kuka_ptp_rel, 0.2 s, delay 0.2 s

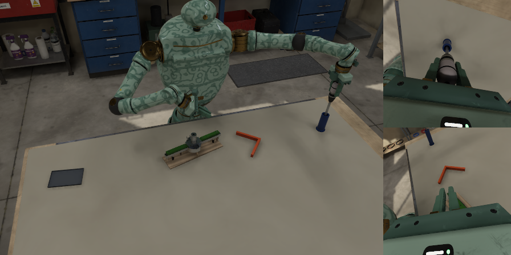R joints 53 44 -47 131 -127 69 -25, 433 -37 189, 22 80 -56, 96 -27 0, 9. L joints 109 69 -82 63 133 -132 -49, 503 587 249, 0 0 -100, 100 -1 0, 36. Torso joints 249. Base. Camera 1552 -437 1159, -72 20 -66, 27 96 0

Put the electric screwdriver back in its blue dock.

R: PTP_REL {A1 -0.01, A2 0.01, A3 0.01, A4 0.05, A5 -0.02, A6 0.00, A7 0.03}
R: GRIP(9.4)
L: PTP_REL {A1 -3.59, A2 1.01, A3 0.33, A4 1.65, A5 -2.53, A6 5.01, A7 -2.30}
L: GRIP(26.3)
